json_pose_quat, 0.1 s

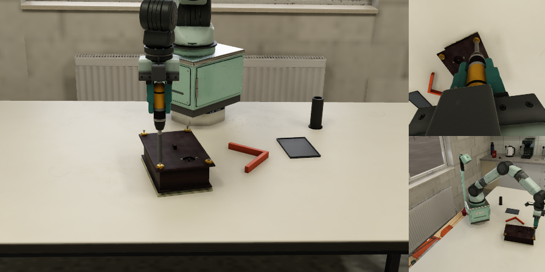R 335 -499 241, 1 -1 -100, -71 -70 0, 30. Camera 1315 -1418 710, -62 69 -38, 74 68 2
{"arm": {"position": [0.335, -0.499, 0.241], "rotation": [0.002, 0.922, -0.388, 0.005], "gripper": 0.030}}

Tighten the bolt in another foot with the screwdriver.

{"arm": {"position": [0.335, -0.498, 0.236], "rotation": [-0.001, 0.922, -0.388, 0.003], "gripper": 0.000}}
